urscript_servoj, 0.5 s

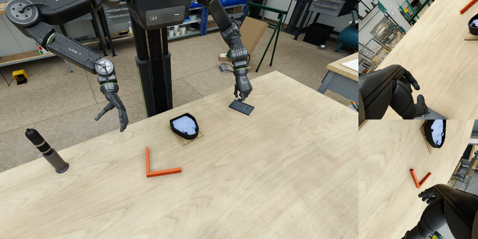R joints 23 83 -65 126 1 -51 6, 416 -394 150, 44 -70 -56, 61 69 -39, 81, tips 13 -10 103, 18 89 104, 3 89 105, -10 90 102, -24 87 86. L joints 14 38 -35 106 24 -61 26, 490 187 88, 0 0 -100, -97 25 0, 5, tips 14 -25 90, 15 -49 90, 5 -37 57, -8 -33 51, -18 -33 46. Torso joints 803. Base. Camera 948 -388 617, -63 34 -70, 49 87 -1
servoj([0.3959, 1.4484, -1.1316, 2.1950, 0.0129, -0.8886, 0.1126]) # right
rq_move(0) # right
set_thumb([0.013, -0.010, 0.103]) # right
set_index([0.018, 0.089, 0.104]) # right
set_middle([0.003, 0.089, 0.105]) # right
set_ring([-0.010, 0.090, 0.102]) # right
set_little([-0.024, 0.087, 0.086]) # right
servoj([0.2499, 0.6636, -0.6085, 1.8532, 0.4163, -1.0604, 0.4534]) # left
rq_move(238) # left
set_thumb([0.014, -0.025, 0.090]) # left
set_index([0.015, -0.049, 0.090]) # left
set_middle([0.005, -0.037, 0.057]) # left
set_ring([-0.008, -0.033, 0.051]) # left
set_little([-0.018, -0.033, 0.046]) # left
set_torso([0.803])
set_base([0.000, 0.000, 0.0000])

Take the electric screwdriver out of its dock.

servoj([0.2245, 1.5283, -1.2040, 2.0815, -0.4880, -1.0916, 0.5454]) # right
set_thumb([0.013, -0.010, 0.104]) # right
set_little([-0.024, 0.088, 0.086]) # right
servoj([0.2522, 0.6631, -0.6091, 1.8533, 0.4181, -1.0636, 0.4513]) # left
rq_move(240) # left
set_thumb([0.014, -0.027, 0.090]) # left
set_index([0.014, -0.052, 0.091]) # left
set_middle([0.005, -0.037, 0.062]) # left
set_ring([-0.008, -0.033, 0.055]) # left
set_little([-0.018, -0.033, 0.049]) # left
set_base([0.000, 0.000, -0.0002])
